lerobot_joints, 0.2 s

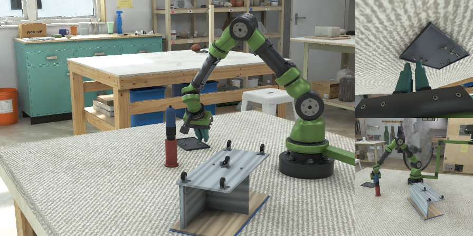R joints 38 36 -19 111 -49 46 106, 138 -397 37, -44 -34 -83, 62 -79 0, 12. Camera 1087 1149 540, -46 -85 -23, -88 48 -2
{"j1.pos": 38.2, "j2.pos": 35.7, "j3.pos": -19.2, "j4.pos": 111.0, "j5.pos": -49.5, "j6.pos": 46.2, "j7.pos": 105.7, "grip.pos": 13}

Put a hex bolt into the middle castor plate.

{"j1.pos": 38.1, "j2.pos": 36.2, "j3.pos": -19.3, "j4.pos": 110.9, "j5.pos": -49.6, "j6.pos": 45.9, "j7.pos": 106.2, "grip.pos": 13}
